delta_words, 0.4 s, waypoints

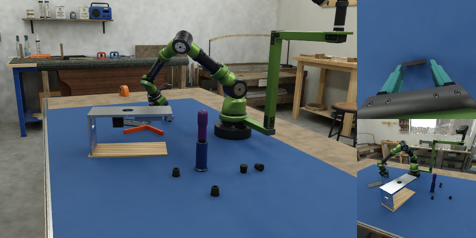R -63 443 1619, 38 87 32, 63 0 -77, 64. Camera 473, 0 27 96, 100 -1 0

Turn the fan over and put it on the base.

R close 22
